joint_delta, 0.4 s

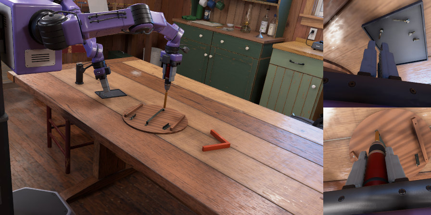R joints 106 21 52 59 -34 -86 -136, 642 -205 181, 0 0 -100, 15 -99 0, 31. L joints 106 26 41 108 -98 -35 58, 479 78 44, 25 -24 -94, 67 74 -1, 10. Torso joints 761. Base. Camera -372 -1288 639, 62 68 -38, 76 -63 12

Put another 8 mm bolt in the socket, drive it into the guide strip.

R501501500501500499501469 L480492495487468507515501 B500500500
